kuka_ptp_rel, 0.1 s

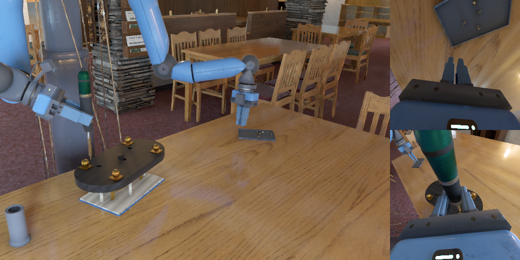R joints 17 -8 121 62 -93 115, 446 -121 250, 38 80 -47, 90 -43 -1, 30. L joints 51 10 90 7 -104 -124, 357 516 77, 7 -13 -99, 96 28 3, 11. Torso joints 724. Base. Camera 1291 -403 573, -74 55 -38, 58 81 3

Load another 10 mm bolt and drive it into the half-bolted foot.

R: GRIP(0.0)
L: PTP_REL {A1 0.70, A2 1.08, A3 -1.50, A4 -1.51, A5 1.06, A6 -5.83}
L: GRIP(13.7)
